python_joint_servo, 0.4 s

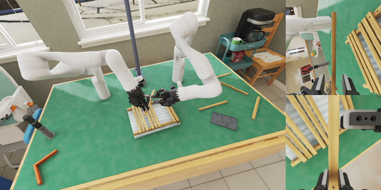R joints -19 54 -96 111 -105 -65 57, 460 -45 224, 31 31 -90, 37 83 42, 15. L joints 28 48 36 104 -73 101 -105, 405 33 206, -37 -84 -40, 30 30 -91, 29. Camera 908 -96 795, -69 8 -72, 21 97 -10
right.servo_j([-0.339, 0.949, -1.677, 1.938, -1.833, -1.137, 0.997])
right.gripper.move(0.015)
left.servo_j([0.481, 0.830, 0.620, 1.818, -1.276, 1.768, -1.826])
left.gripper.move(0.029)

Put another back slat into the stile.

right.servo_j([-0.329, 0.929, -1.643, 1.955, -1.863, -1.117, 0.822])
right.gripper.move(0.000)
left.servo_j([0.382, 0.780, 0.624, 1.784, -1.144, 1.749, -1.759])
